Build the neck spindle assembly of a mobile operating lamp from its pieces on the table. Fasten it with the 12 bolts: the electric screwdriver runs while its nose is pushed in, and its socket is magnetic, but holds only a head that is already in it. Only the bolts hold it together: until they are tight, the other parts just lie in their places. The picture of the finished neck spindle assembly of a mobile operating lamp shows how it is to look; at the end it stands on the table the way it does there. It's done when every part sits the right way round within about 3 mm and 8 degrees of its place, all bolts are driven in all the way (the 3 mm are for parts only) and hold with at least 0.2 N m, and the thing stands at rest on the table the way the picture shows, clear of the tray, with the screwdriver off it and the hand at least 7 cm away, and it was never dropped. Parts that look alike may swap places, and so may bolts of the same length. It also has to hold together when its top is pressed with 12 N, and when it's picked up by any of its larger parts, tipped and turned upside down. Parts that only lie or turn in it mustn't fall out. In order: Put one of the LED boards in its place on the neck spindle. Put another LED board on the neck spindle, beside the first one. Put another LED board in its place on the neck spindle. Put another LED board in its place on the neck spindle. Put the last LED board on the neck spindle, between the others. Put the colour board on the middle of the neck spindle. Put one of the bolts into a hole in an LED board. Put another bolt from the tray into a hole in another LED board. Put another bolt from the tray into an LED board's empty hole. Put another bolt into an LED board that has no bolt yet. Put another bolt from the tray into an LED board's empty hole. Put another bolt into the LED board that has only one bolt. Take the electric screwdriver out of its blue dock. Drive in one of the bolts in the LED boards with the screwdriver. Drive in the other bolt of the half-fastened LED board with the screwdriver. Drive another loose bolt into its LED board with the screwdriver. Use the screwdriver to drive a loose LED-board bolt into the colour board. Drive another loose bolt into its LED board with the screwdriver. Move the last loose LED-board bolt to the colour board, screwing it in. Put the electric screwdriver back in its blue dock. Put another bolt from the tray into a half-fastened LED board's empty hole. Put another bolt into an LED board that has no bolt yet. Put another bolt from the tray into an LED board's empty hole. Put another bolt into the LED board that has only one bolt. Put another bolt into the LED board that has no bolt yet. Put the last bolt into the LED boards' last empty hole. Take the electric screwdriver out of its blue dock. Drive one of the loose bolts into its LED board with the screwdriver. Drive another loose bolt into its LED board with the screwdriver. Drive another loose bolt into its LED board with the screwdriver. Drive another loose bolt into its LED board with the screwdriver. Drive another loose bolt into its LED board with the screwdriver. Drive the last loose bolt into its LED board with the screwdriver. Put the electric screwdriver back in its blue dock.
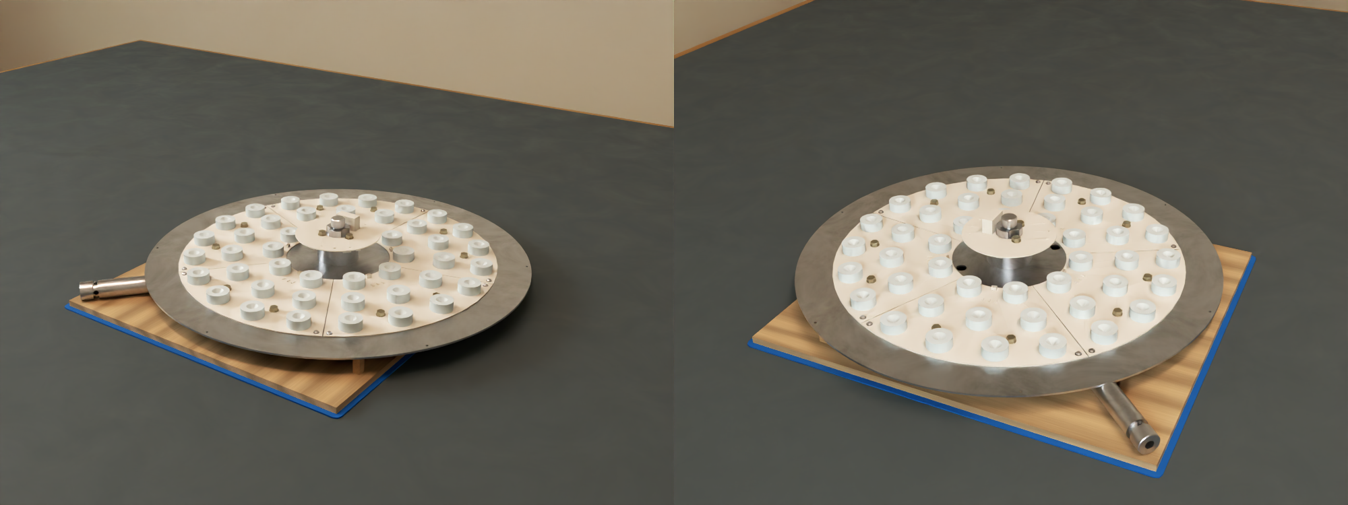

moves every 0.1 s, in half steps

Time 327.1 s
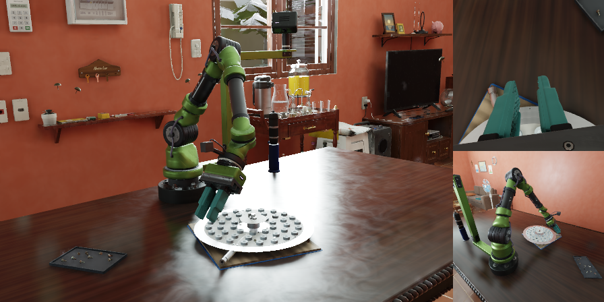C513 R480598504457574448423500564024e498503593

R400508488518526481500
R403508490516526480500
R405506494516526480500
R405506494515526478500
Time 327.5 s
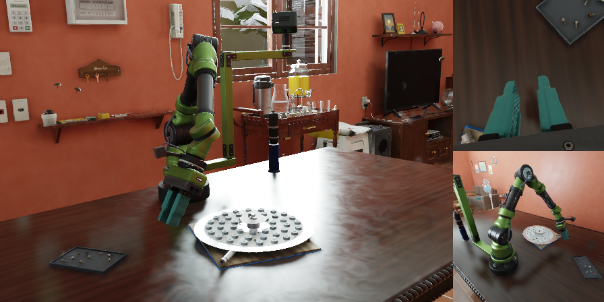C513 R459599503461586466437502578024e483501583

R408508494516526477500
R414508493514524476500
R418508494513522474500
R420510495514522473500
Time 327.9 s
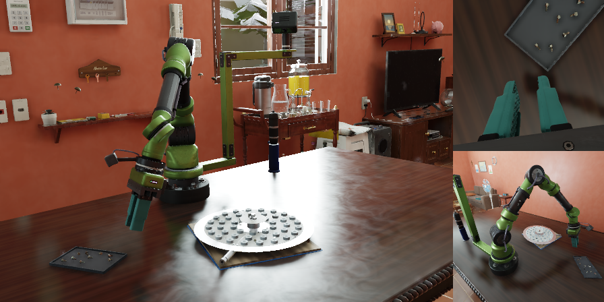C513 R440601501474595482453504588024e468502576

R420512498512522471500
R423516501511520473500
R428520502511520473500
R432526502512520471500
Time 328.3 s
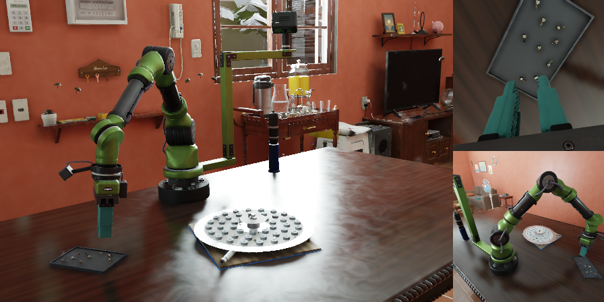C513 R424605501493600494469504595024e453507569

R436528503512520471500
R446530504510516475500
R456530504508512481500e457540477
R473532502506508487500
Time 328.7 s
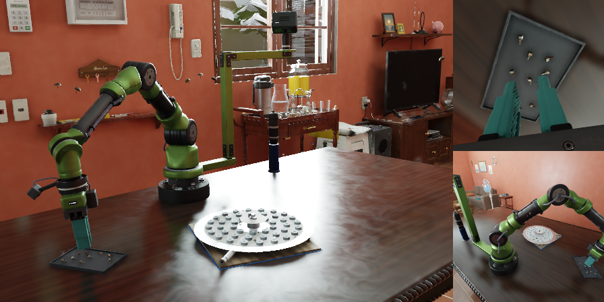C513 R413610502509600501479501598024e440517562

R486528502503504492500e495524481
R496516502
hold
R500500500
hold
